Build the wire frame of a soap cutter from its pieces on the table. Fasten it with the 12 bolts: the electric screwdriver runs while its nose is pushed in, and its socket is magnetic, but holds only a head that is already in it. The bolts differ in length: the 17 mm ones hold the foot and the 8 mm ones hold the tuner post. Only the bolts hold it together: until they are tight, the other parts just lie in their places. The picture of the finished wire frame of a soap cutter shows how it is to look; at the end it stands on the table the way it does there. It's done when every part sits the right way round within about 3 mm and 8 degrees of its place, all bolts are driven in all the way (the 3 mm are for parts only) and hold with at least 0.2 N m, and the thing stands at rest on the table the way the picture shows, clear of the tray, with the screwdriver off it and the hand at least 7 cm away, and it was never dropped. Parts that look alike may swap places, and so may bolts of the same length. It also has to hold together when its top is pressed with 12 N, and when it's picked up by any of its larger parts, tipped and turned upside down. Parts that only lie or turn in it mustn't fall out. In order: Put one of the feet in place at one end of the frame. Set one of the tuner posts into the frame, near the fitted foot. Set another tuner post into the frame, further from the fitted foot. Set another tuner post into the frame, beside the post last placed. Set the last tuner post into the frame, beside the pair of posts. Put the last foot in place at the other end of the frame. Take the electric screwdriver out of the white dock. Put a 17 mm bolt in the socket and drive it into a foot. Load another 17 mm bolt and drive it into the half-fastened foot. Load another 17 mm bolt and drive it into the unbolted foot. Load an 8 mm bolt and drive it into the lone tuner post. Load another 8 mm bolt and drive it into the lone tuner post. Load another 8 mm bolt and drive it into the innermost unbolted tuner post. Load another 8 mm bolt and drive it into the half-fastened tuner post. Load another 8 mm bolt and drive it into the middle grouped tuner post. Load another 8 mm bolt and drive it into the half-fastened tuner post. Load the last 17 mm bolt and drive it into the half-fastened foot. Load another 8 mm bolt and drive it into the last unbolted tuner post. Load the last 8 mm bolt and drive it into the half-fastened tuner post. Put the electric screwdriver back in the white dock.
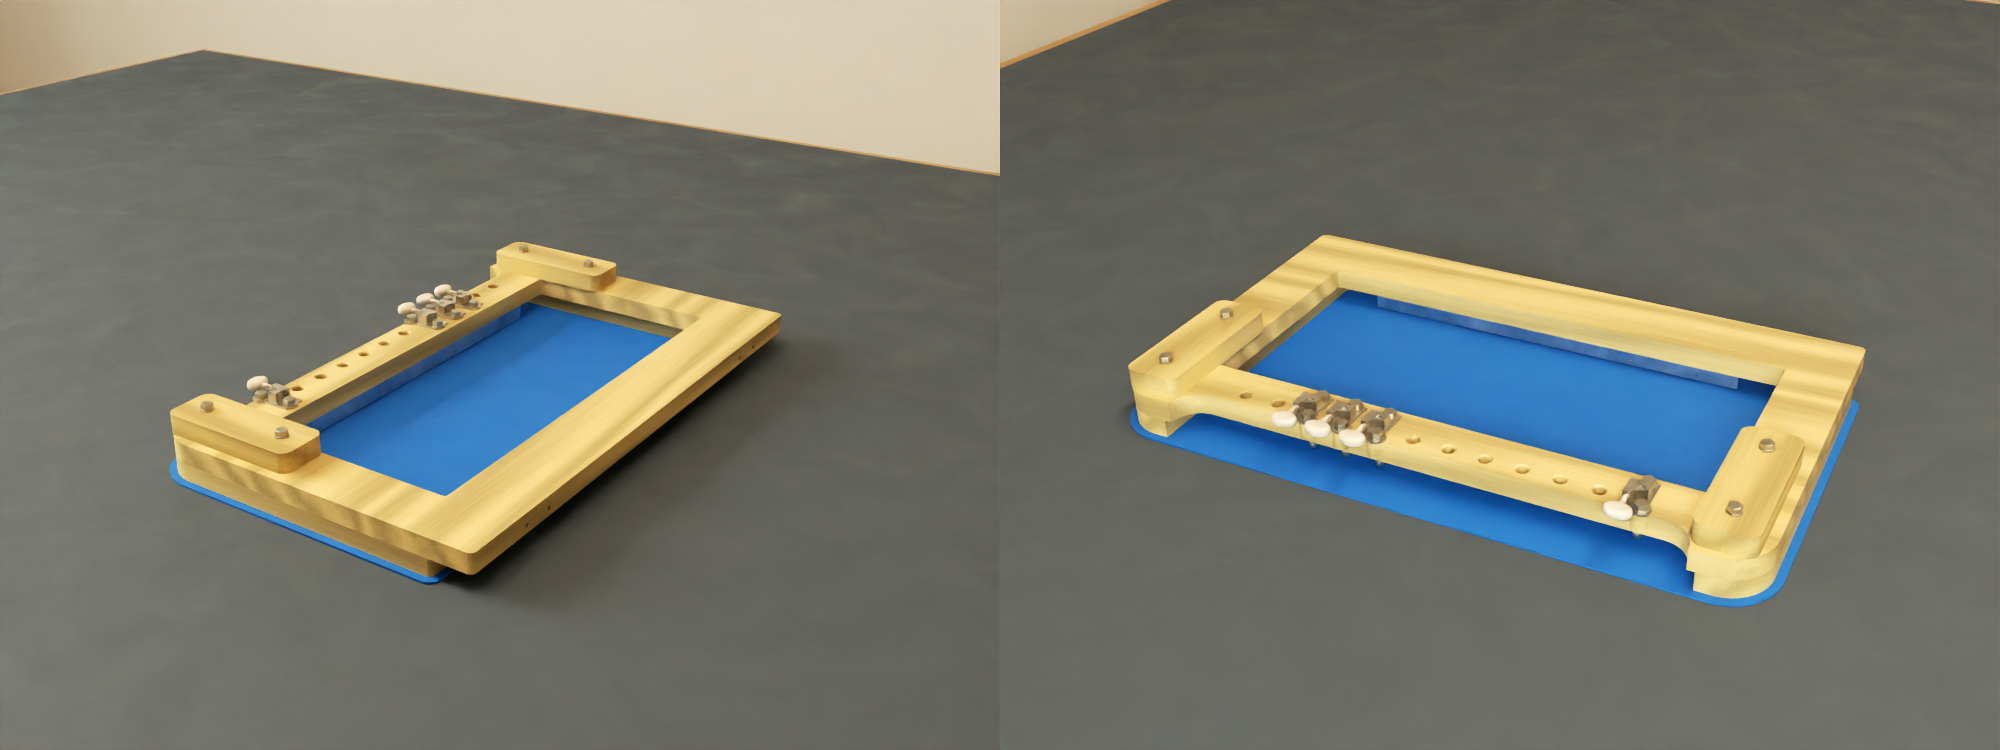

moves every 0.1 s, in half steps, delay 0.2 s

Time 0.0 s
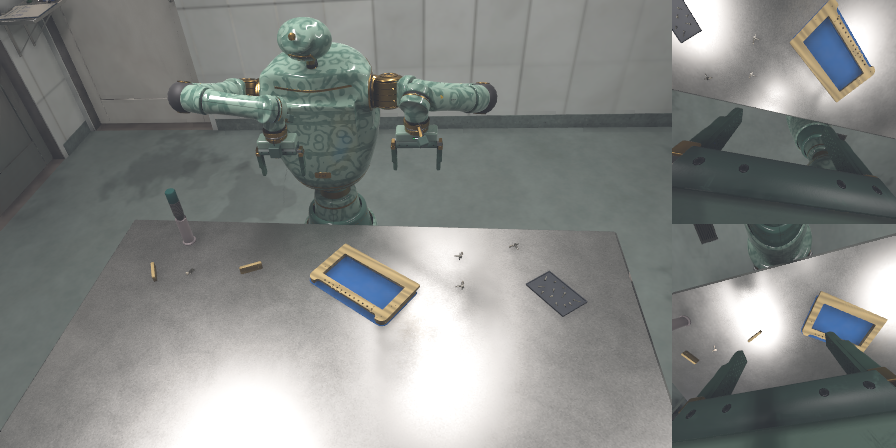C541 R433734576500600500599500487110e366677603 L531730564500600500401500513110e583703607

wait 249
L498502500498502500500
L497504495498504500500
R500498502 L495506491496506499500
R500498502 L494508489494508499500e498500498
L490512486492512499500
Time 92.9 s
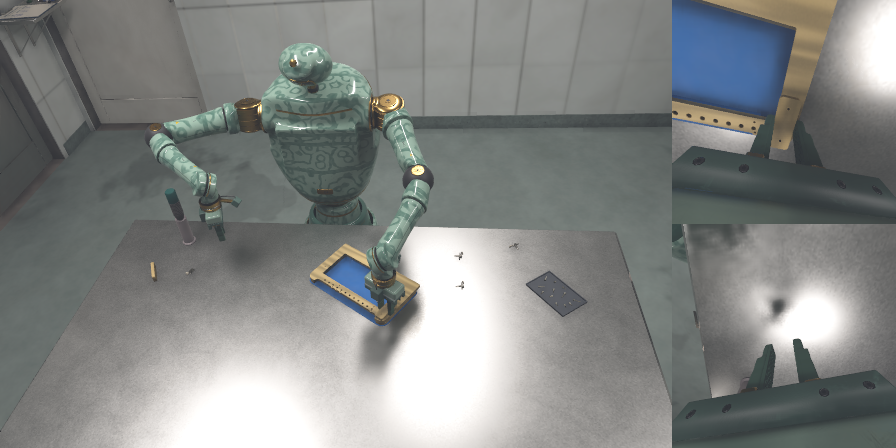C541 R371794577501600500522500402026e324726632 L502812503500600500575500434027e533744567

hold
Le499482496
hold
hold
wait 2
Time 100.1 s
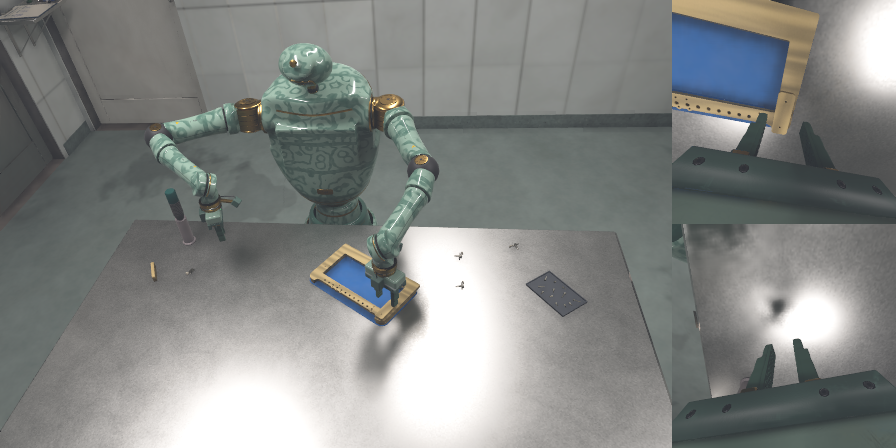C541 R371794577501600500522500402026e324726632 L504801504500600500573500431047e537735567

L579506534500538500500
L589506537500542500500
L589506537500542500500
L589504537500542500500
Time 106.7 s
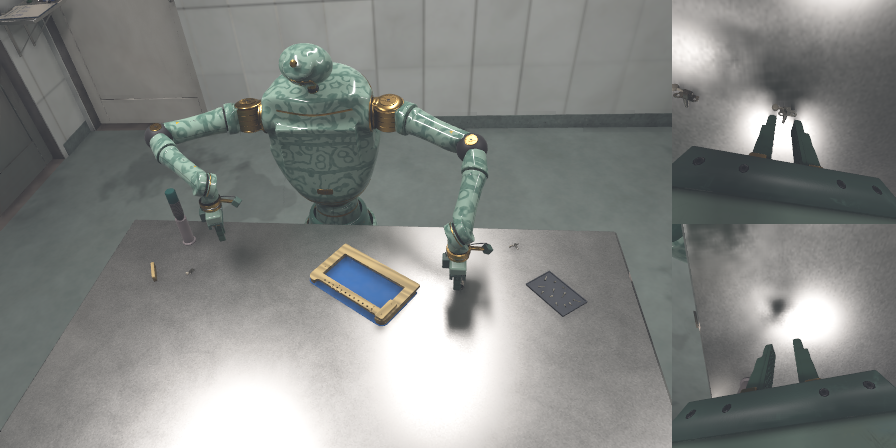C541 R371794577501600500522500402026e324726632 L557816527501600501484501401023e576736592

L500500500
hold
hold
L500500502
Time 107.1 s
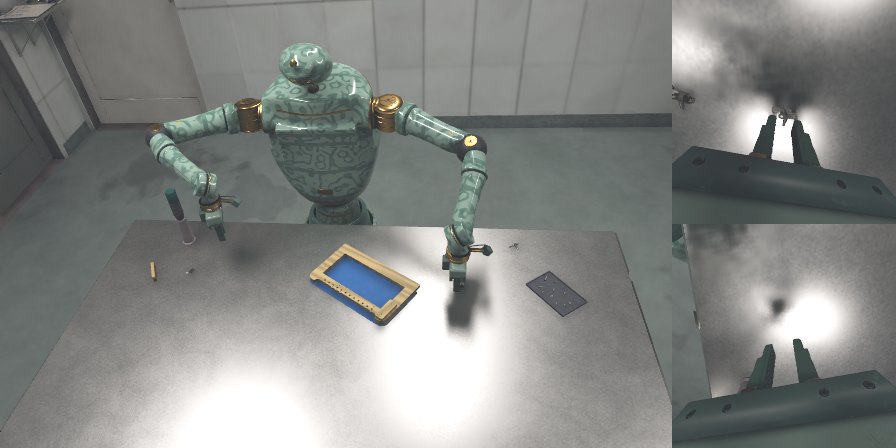C541 R371794577501600500522500402026e324726632 L557818527501600501484501401023e575737591

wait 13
L500498500500500500478
hold
hold
hold
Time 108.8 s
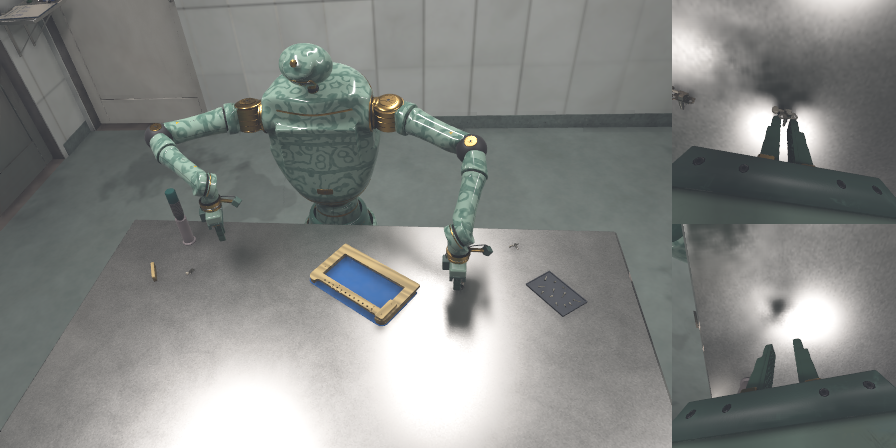C541 R371794577501600500522500402026e324726632 L557818527501600501484501401005e575737591

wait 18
L500496502
L500488502
L502476502
L502460502
L502450502
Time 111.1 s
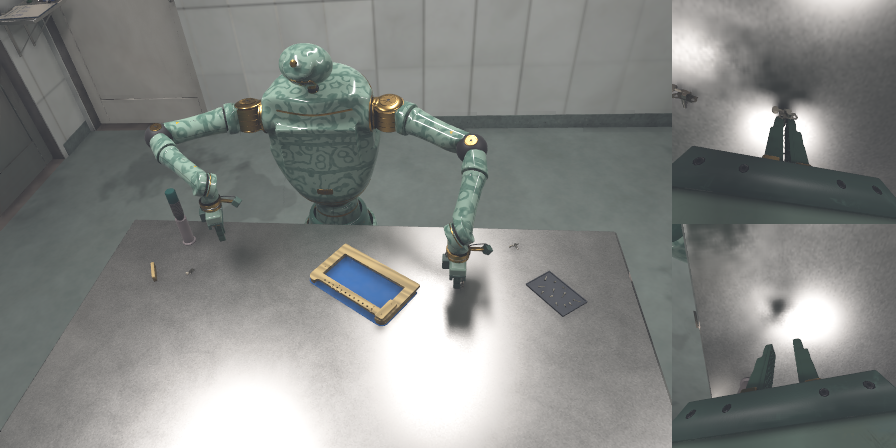C541 R371794577501600500522500402026e324726632 L557816527501600501484501401004e576736592

L500444500
L500448500
L500464500
L500480500
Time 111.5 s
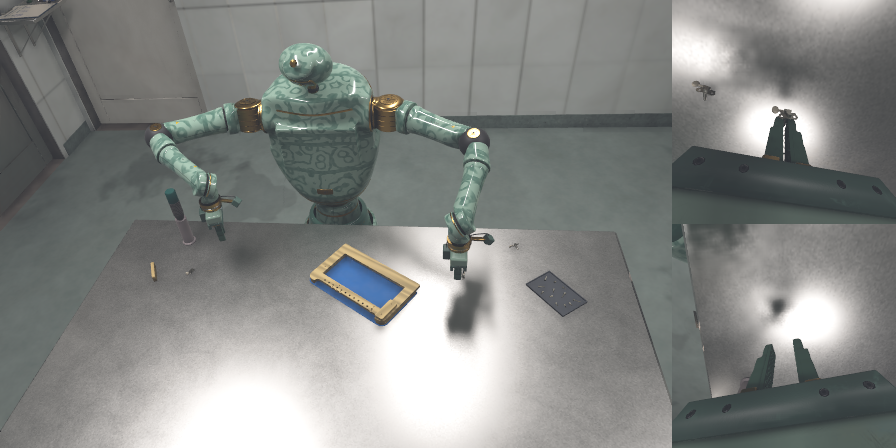C541 R371794577501600500522500402026e324726632 L558805527501600501484501401004e578732593

hold
hold
hold
hold
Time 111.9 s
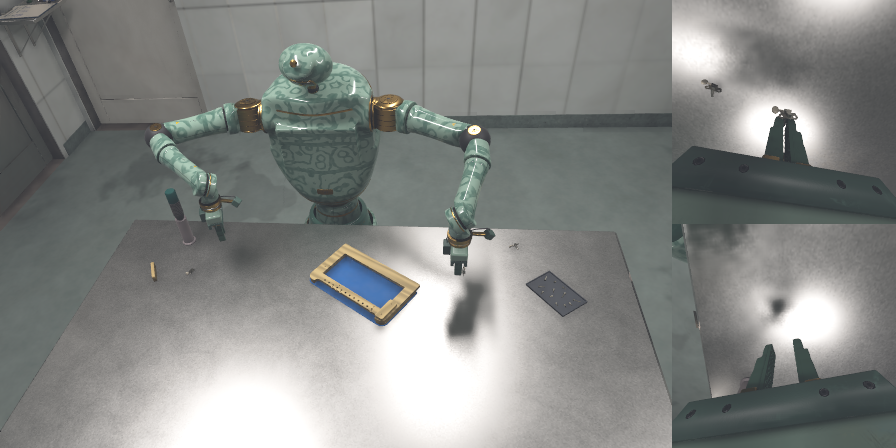C541 R371794577501600500522500402026e324726632 L558802527501600501484501401004e578730594

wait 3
B500501501
B501505510
B502512525
B503520540
L506502501500500502500 B504526553
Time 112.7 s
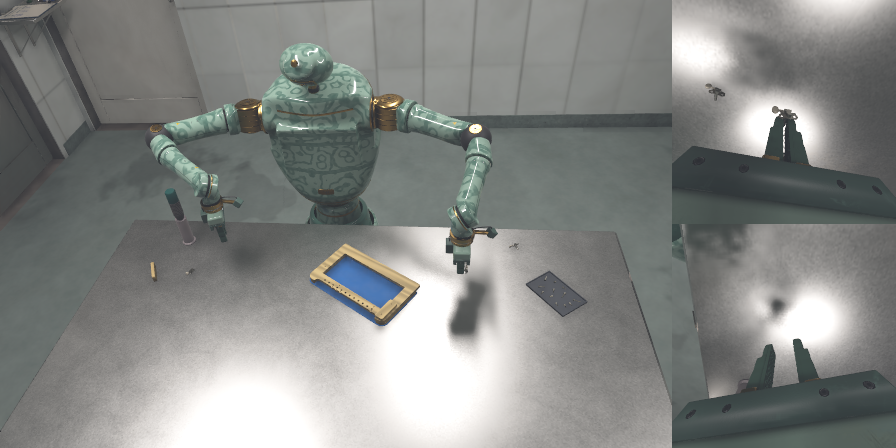C541 R374794575501600500524499403026e326726630 L562801528502600501486501401004e580731595

B505531563
B505534568
B505535570
B505533567
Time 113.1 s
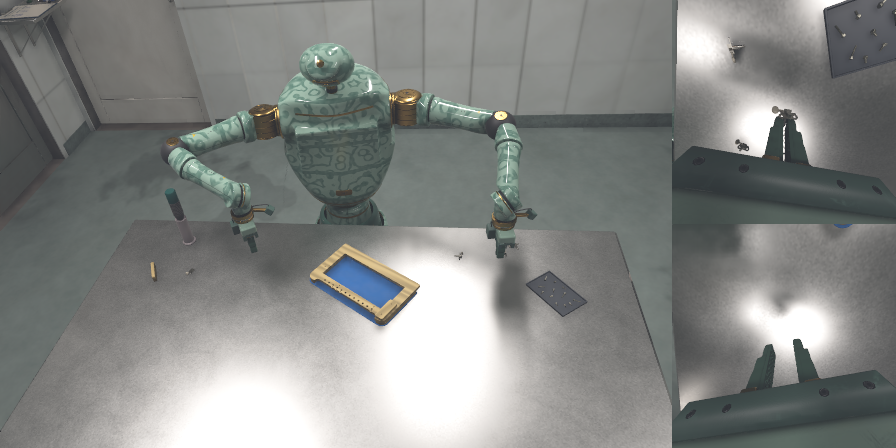C541 R403794559501600500540500408026e344726607 L597802544501600501503501400004e601731611

B505529559
B504523547
B503516533
B501509517
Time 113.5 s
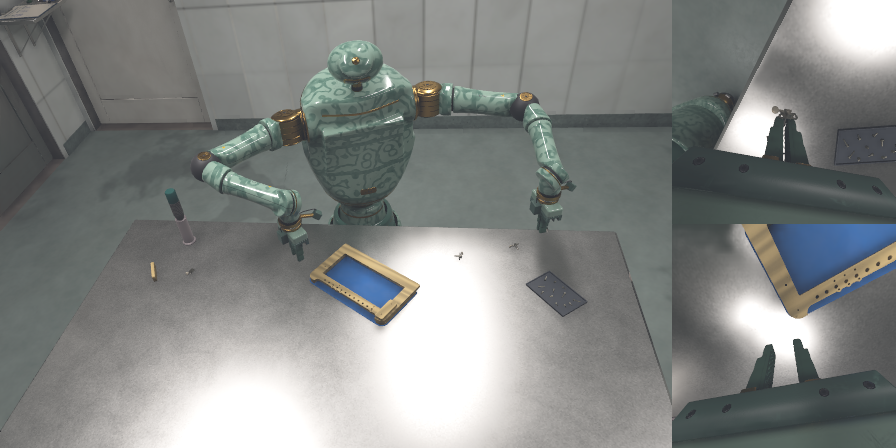C541 R440794547501600500556500417026e374726582 L632802569500600501522501402004e624731636

R496500499
hold
hold
hold
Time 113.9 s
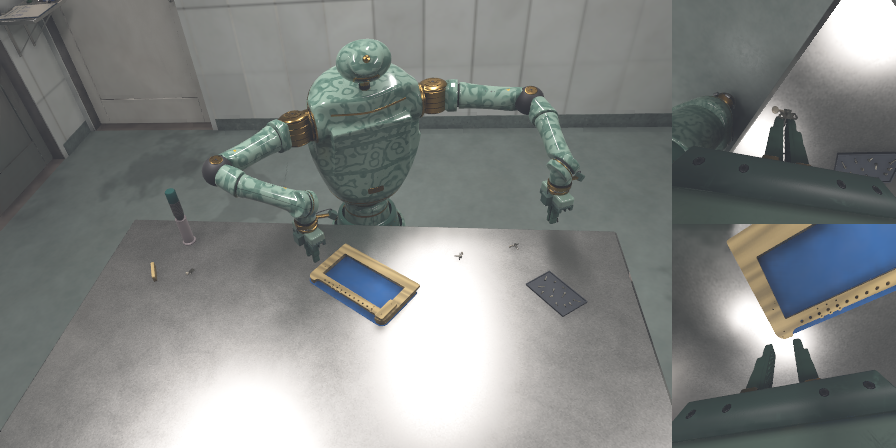C541 R448794545501600500560500420026e384726576 L640802576500600501526501403004e631731645

hold
hold
hold
hold
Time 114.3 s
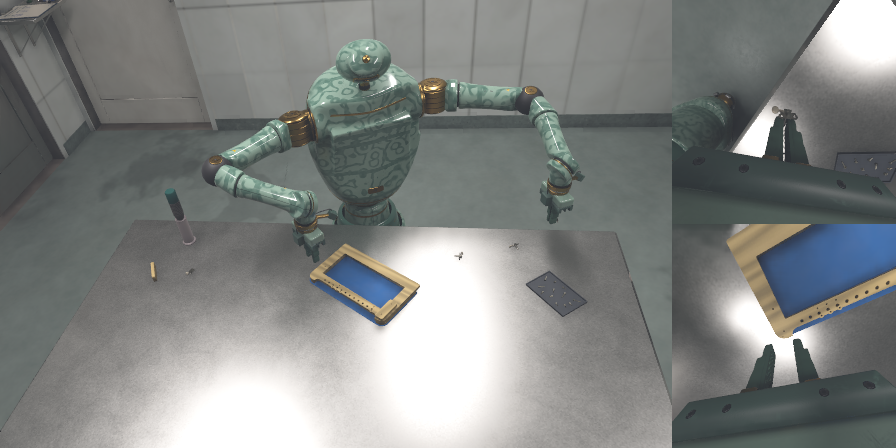C541 R448794545501600500560500420026e384726576 L640802575500600501526501403004e631731645

hold
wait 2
R500500500500500500507
R506498501500500498500 L496498501500504500500
R515496505503498496500 L488498500498508500500
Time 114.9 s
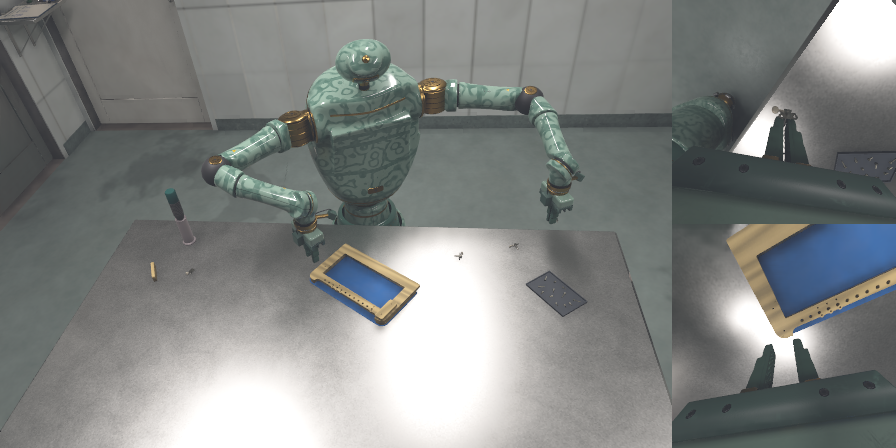C541 R448794545501600500560500420027e384726576 L639802575500600501526501403004e631731645

R533496508507496493500 L474498498498516502500
R555494511512494488500 L458496495495528503500
R577492515517490483500 L440496494493540503500
R597490516518488477500 L426494495493550505500
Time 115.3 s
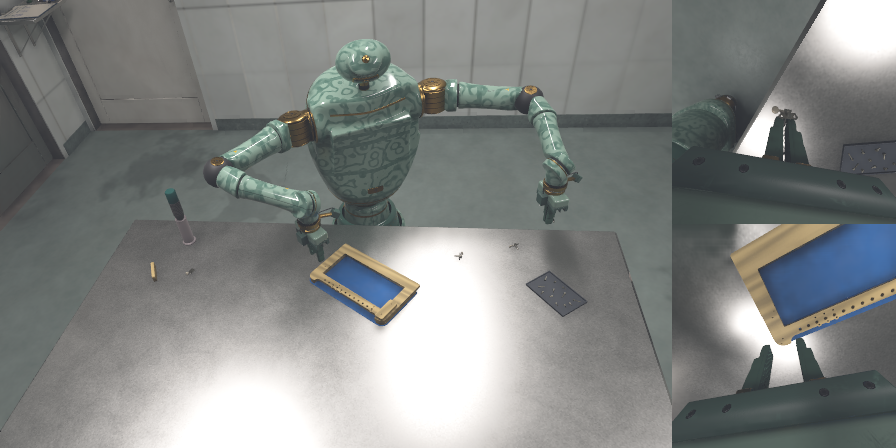C541 R453793546505600504561500421033e385726574 L635802575500600500517500401004e631730646

R608490518521488473500 L417494496491556505500
R612488519523488471500 L414492495489558504500
R614488520521488469500 L410490495489558502500
R617488518522488467500 L410490493487560502500
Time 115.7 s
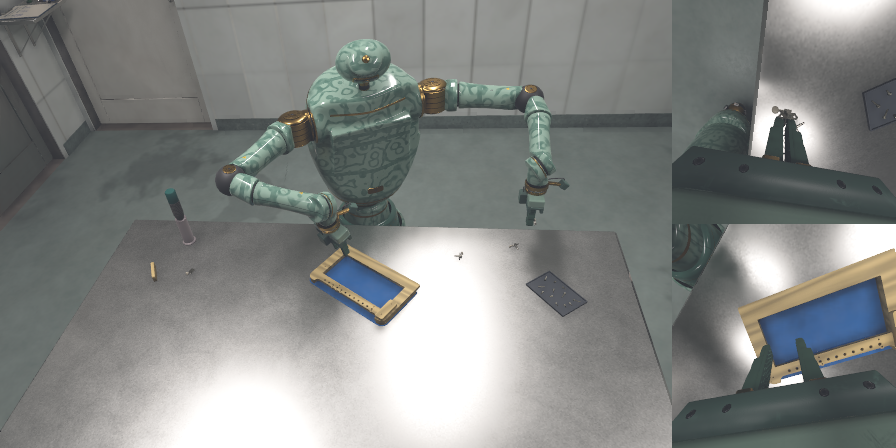C541 R475791550520596520568501427033e395728566 L619801574497600494478494403004e631730647

R616488520522488467500 L410492493487560502500
R614488521520488467500 L410494495488558500500
R608488520518490469500 L407494496486558498500
R602486519517492470500 L409492497486560498500
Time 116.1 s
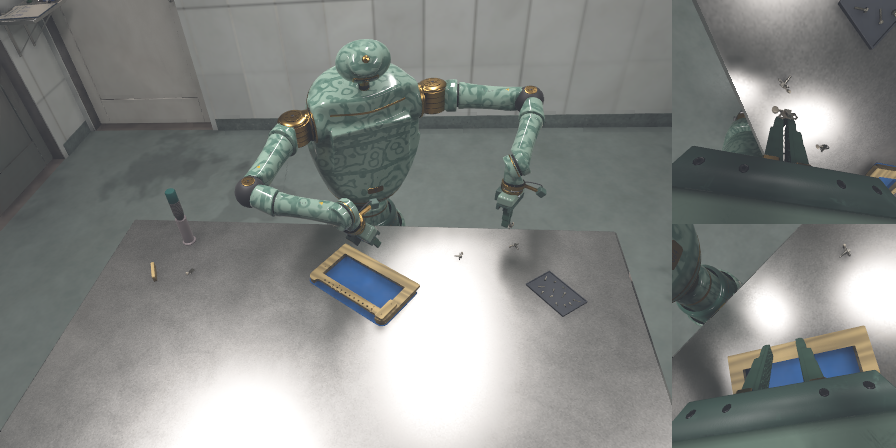C541 R499789554538585538574497433033e409735559 L600799572492599488438486422004e631730645

R588490519515492474500e556530491 L411492497484560497500e491492470
R572496518510494477500 L412492495484558497500
R550502517507498485500 L410492493485558495500
R531508511503500492500 L410492491483558493500
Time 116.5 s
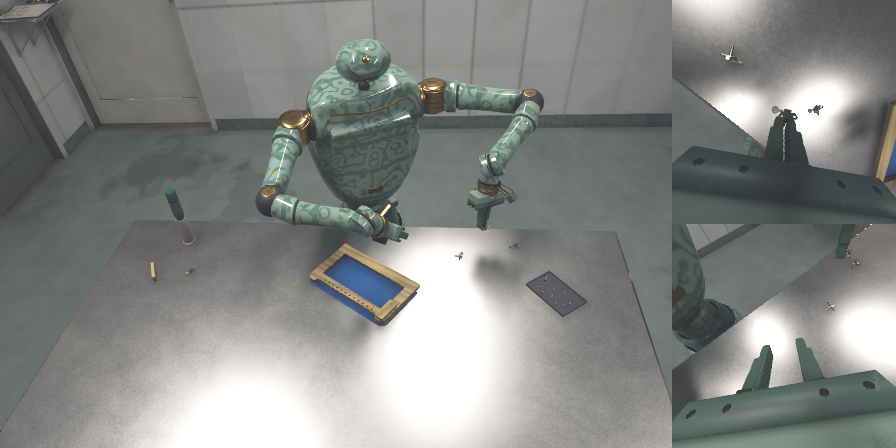C541 R520787558550571550577490438033e423742556 L581798571488598482411481459004e629730639

R517510507501500496500 L412494491481556493500
R511508508 L414494493481556493500
R507504505 L414492495481558493500
R504502503 L412490495481556491500
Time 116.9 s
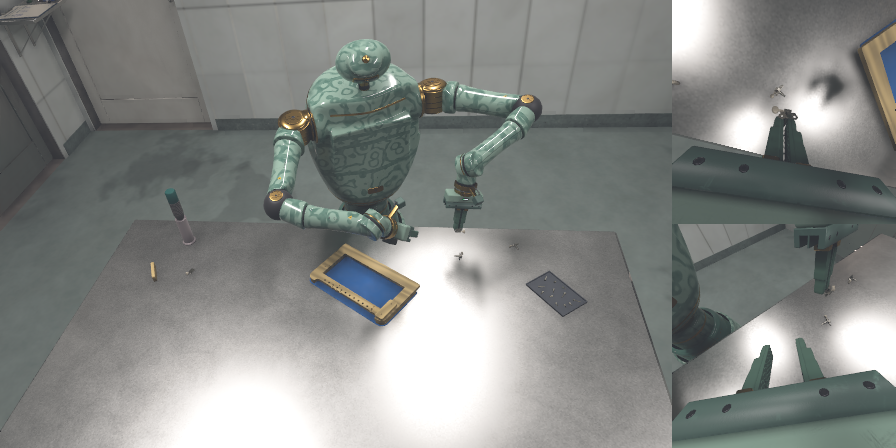C541 R526788560553567552577487438033e429746556 L561796569484596476401484502004e625729629

L412490495479554490500
L414492493479552490500
L426494495481546491500
L441494498485538491500
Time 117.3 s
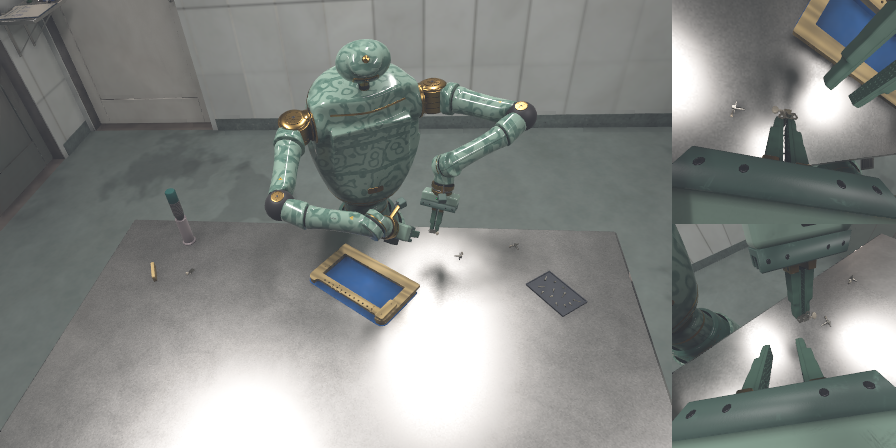C541 R527789561553567552577487438033e430747556 L543795567480593470411495544004e618728618

L460496499489526494500
L476496500494516497500
L488498500
L496498499498502500500
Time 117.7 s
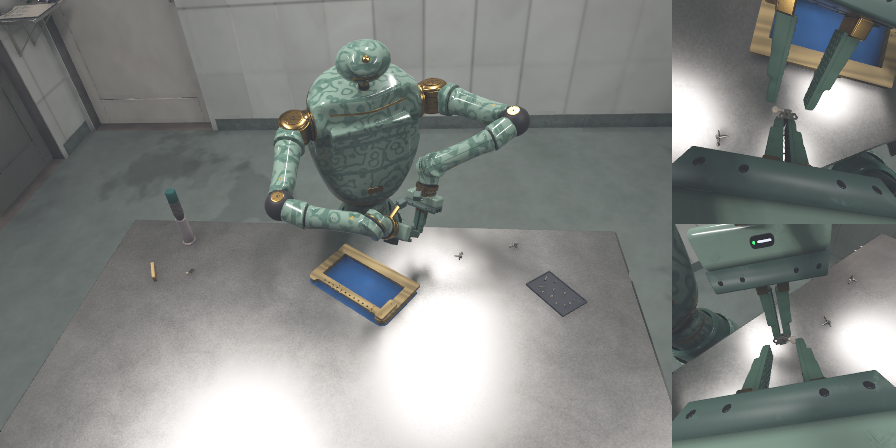C541 R527789561553567552577487438033e430747556 L531794566477591466424505565004e610726609

hold
hold
hold
hold
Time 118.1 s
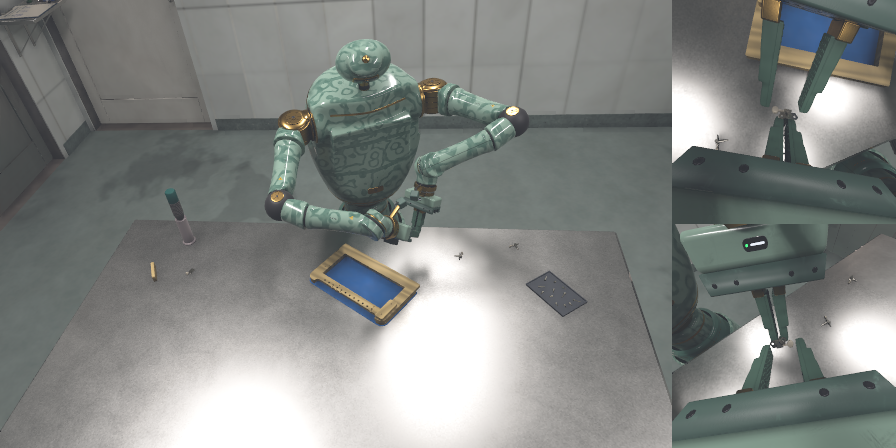C541 R527789561553567552577487438033e430747556 L530794566477591466426506567004e609726608

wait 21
R500500502
R502502502500500502500
R504504503499502504500
R505506505499502504500
R505506505501502504500
R505506505
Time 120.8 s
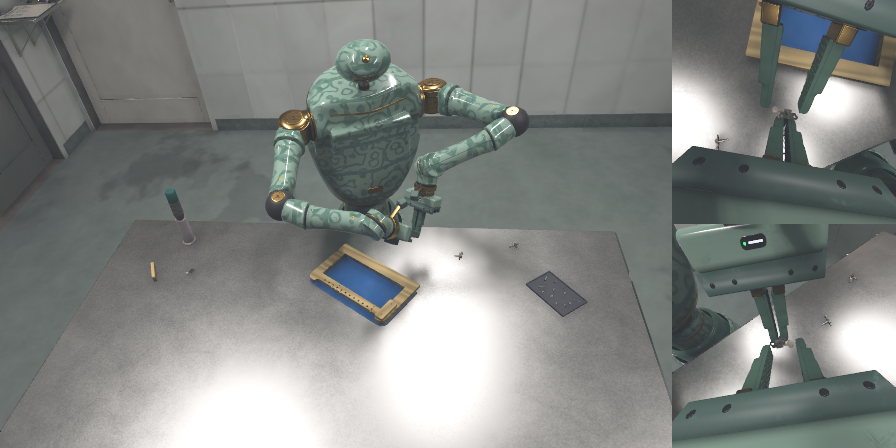C541 R527790561552568552577488437033e430747556 L530794566477591466426506567004e609726608

R505506505500500502500
R505506507
R505504505
R503506505
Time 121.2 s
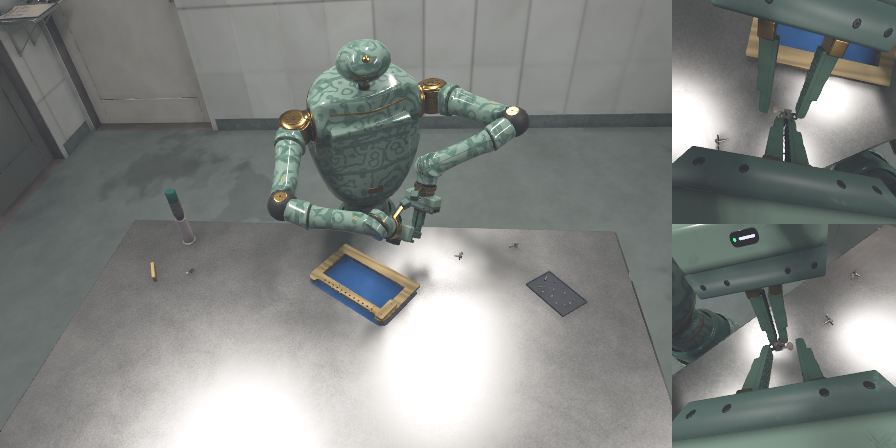C541 R528791562551568552577490437033e432747556 L530794566477591466426506567004e609726608

R500498502
R498498500
hold
hold
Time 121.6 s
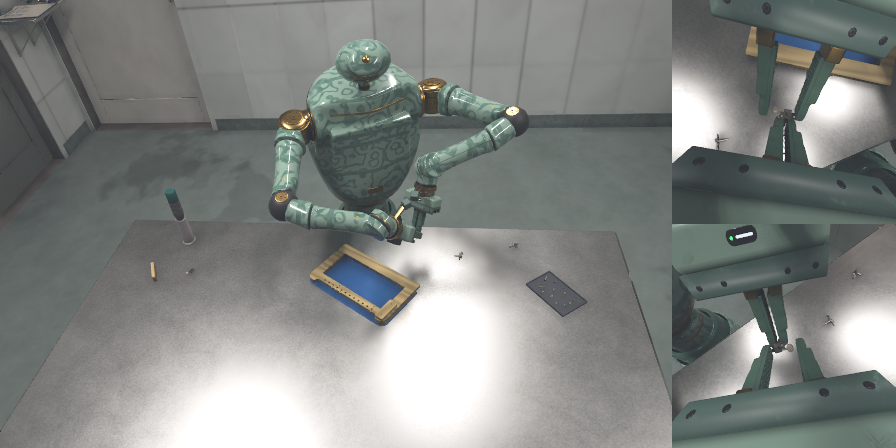C541 R529792562551569552577490437033e432748556 L530794566477591466426506567004e609726608

hold
hold
R500498502500500500467
hold
hold
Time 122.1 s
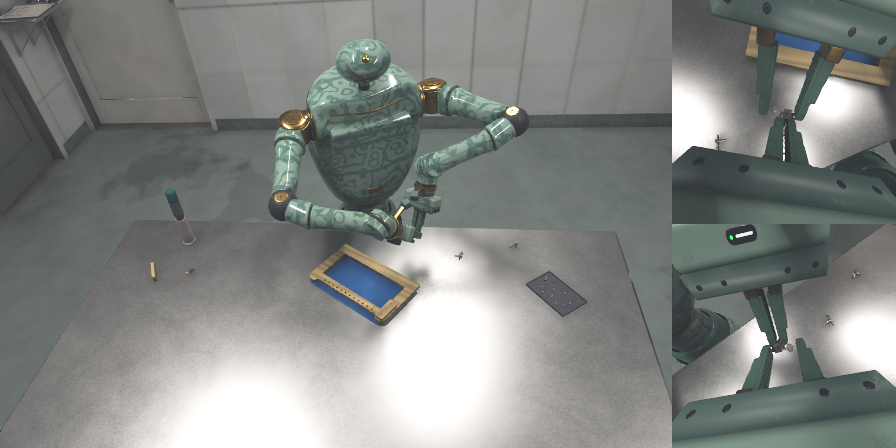C541 R529792562551569552577490437033e432747556 L530794566477591466426506567004e609726608

hold
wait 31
L500500502500500500518
hold
hold
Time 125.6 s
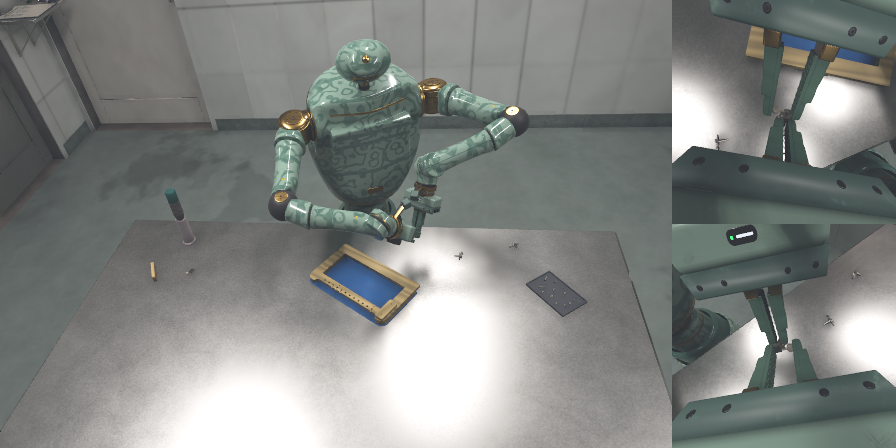C541 R529792562551569552577490437024e432747556 L530794566477591466426506567004e609726608

hold
L500496502
R498498500 L502494502
R494494497 L503488505
R493492493 L505482507500498500500
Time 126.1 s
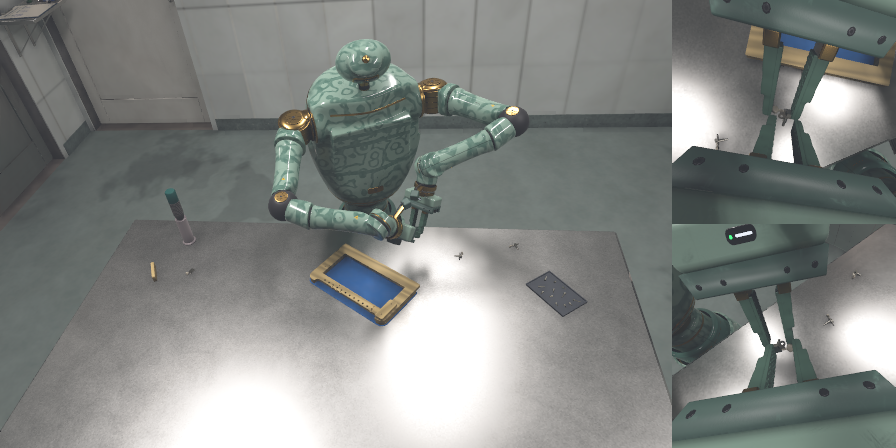C541 R529792562551569552577490437024e432747556 L530794566477591466426506567022e609726608

R488492488499504504500 L509478508502494500524
R483494479502510511500 L513480508506488503500
R477496470503514519500 L517486505511478504500
R472502461504520525500 L522496500515468507500
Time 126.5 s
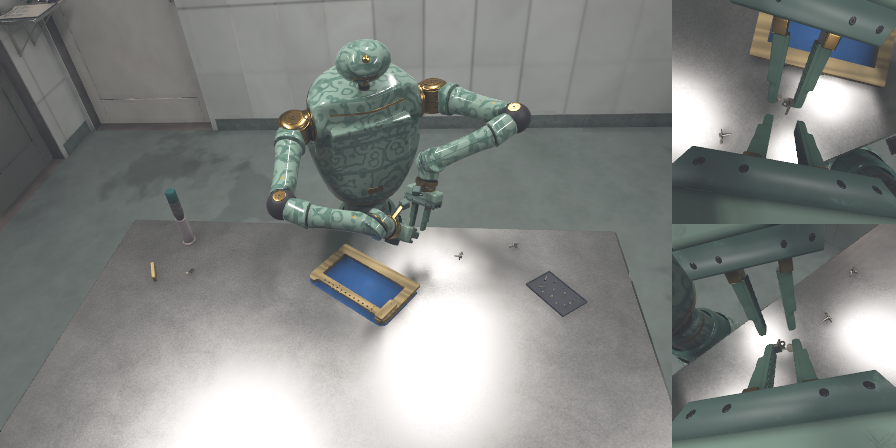C541 R527790560551570551576492435024e431746555 L532790567477591466424505564045e611724610

R469506456503528531500 L527506496517460507500
R466508452504534535500 L529514495519454507500
R464510449504536535500 L530518493519450507500
R462512449502538535500 L530518493519448507500
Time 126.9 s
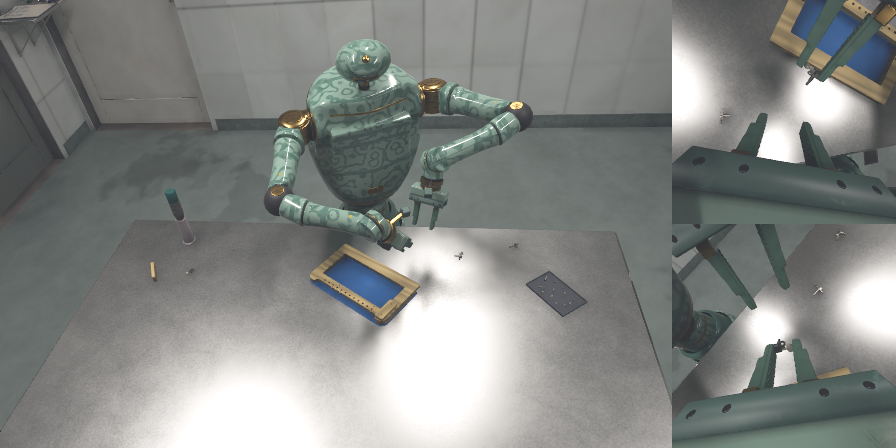C541 R521791551544578545563508423024e430742555 L537790567481594471410495543046e613724612

R462510449500538535500 L530518493519448505500
R462508447499540532500 L530520491519448505500
R463510445497542532500 L528520491518448503500
R462510447497542532500 L528518493516448501500
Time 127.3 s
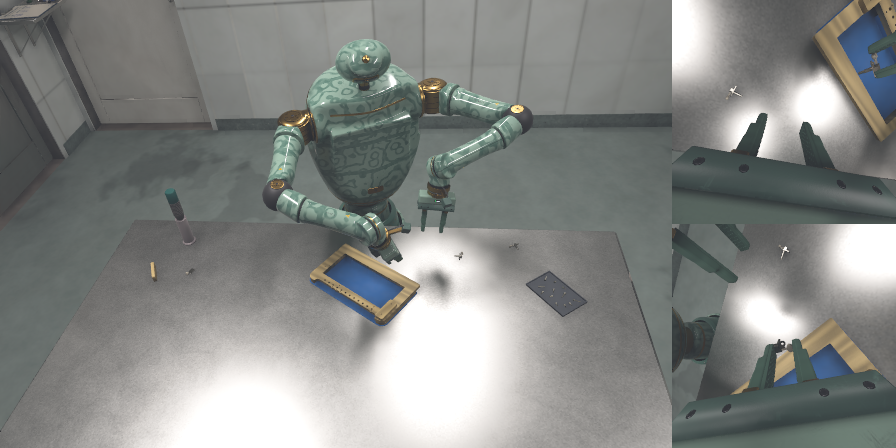C541 R513794540535587535535523409024e430736554 L544794565486597478401486504046e613728613

R462510449495542530500 L528514491516448501500
R462508447493542527500 L530514491516448501500
R460510447494544525500 L530516493514446500500
R462508447492546525500 L530518493513446498500
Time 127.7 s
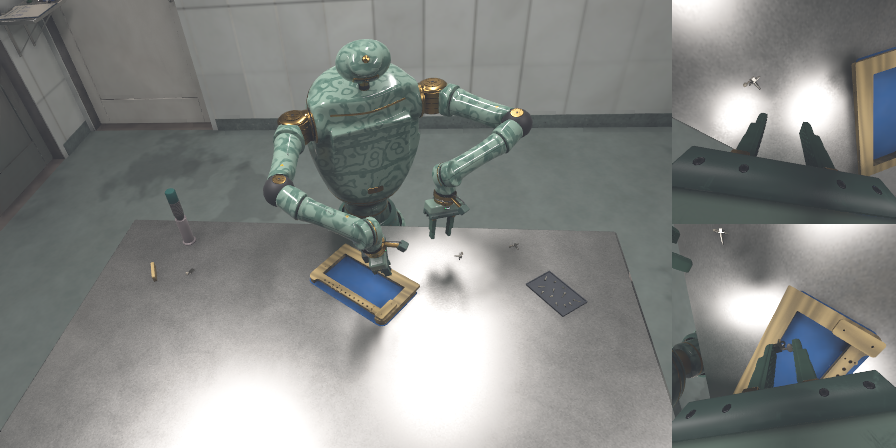C541 R504796526522595522494523403024e432731553 L551799563492599488410487459046e613731612

R462506449490546525500 L530518493513446496500
R462504449488544522500 L528518493513448496500
R464506449488542520500 L525516494511450496500
R469510454489538516500 L523512496509456495500
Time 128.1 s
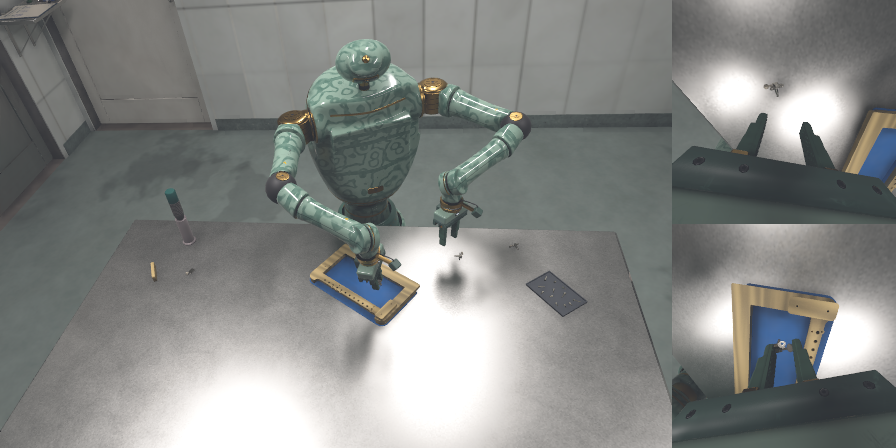C541 R497798516512599511462515409024e434729553 L556802562496600494430493428046e612733611

R476514463490532512500 L519510497507466495500
R480518472490524510500 L513508498505476497500
R487522484493514507500 L509504497502484498500
R495522493497506504500
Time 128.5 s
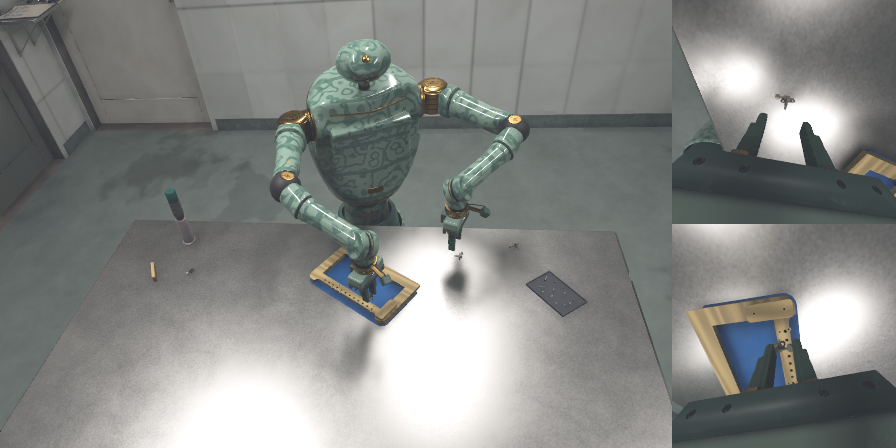C541 R491801506502600502438503421024e437729553 L561805560500600500455500411046e611735611

R500520502500502500500 L502498500
R499516504
R498510502
hold
